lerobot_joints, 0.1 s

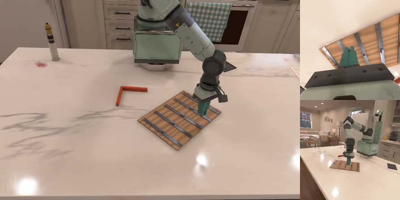R joints 9 70 47 92 -65 50 -145, 487 164 58, 0 0 -100, 50 -86 0, 4. Camera 1155 -93 649, -78 5 -62, 3 100 4
{"j1.pos": 8.8, "j2.pos": 70.3, "j3.pos": 47.3, "j4.pos": 91.8, "j5.pos": -65.0, "j6.pos": 49.7, "j7.pos": -144.5, "grip.pos": 5}

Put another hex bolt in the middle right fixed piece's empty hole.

{"j1.pos": 10.3, "j2.pos": 73.1, "j3.pos": 48.1, "j4.pos": 87.1, "j5.pos": -65.7, "j6.pos": 51.3, "j7.pos": -157.1, "grip.pos": 0}
